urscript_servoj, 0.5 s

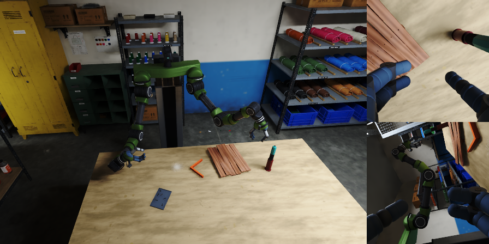R joints 24 33 62 134 -101 124, 606 -244 978, -10 99 4, -21 2 -98, 46, tips 0 -32 129, 12 31 130, -12 31 131. L joints 28 59 78 -14 -99 -165, 664 547 1042, 0 1 -100, 64 76 0, 46, tips 0 32 146, 12 -30 146, -12 -31 146. Torso joints 458. Base. Camera 1740 -134 2000, -81 12 -57, 15 99 -1
servoj([0.4201, 0.5822, 1.0871, 2.3327, -1.7628, 2.1571]) # right
rq_move(162) # right
set_thumb([0.000, -0.032, 0.129]) # right
set_index([0.012, 0.031, 0.130]) # right
set_middle([-0.012, 0.031, 0.131]) # right
servoj([0.4817, 1.0292, 1.3636, -0.2503, -1.7232, -2.8774]) # left
rq_move(163) # left
set_thumb([0.000, 0.032, 0.146]) # left
set_index([0.012, -0.030, 0.146]) # left
set_middle([-0.012, -0.031, 0.146]) # left
set_torso([0.458])
set_base([0.000, 0.000, 0.0000])

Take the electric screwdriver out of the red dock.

servoj([0.4226, 0.5849, 1.0791, 2.3355, -1.7678, 2.1561]) # right
set_middle([-0.012, 0.032, 0.131]) # right
servoj([0.4780, 1.0286, 1.3679, -0.2543, -1.7271, -2.8763]) # left
rq_move(162) # left
set_thumb([0.000, 0.032, 0.145]) # left
set_index([0.012, -0.031, 0.146]) # left
set_base([0.008, 0.123, -0.0511])
